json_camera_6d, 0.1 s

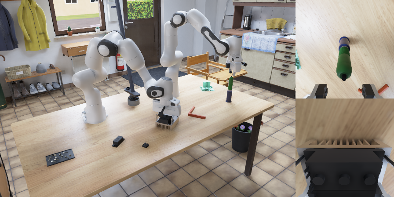R 129 129 1603, 3 91 41, -89 -17 43, 66. L 664 -201 1837, 3 91 41, 7 41 -91, 49. Camera 845, -3 -91 -41
{"right": {"position": [0.129, 0.129, 1.603], "rotation": [-0.461, 0.380, -0.802, -0.887, -0.165, 0.432], "gripper": 0.066}, "left": {"position": [0.664, -0.201, 1.837], "rotation": [0.997, -0.058, 0.052, 0.071, 0.407, -0.911], "gripper": 0.049}}

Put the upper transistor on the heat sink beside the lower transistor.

{"right": {"position": [0.129, 0.129, 1.603], "rotation": [-0.460, 0.380, -0.802, -0.887, -0.164, 0.432], "gripper": 0.075}, "left": {"position": [0.664, -0.201, 1.837], "rotation": [0.997, -0.057, 0.051, 0.070, 0.407, -0.911], "gripper": 0.049}}
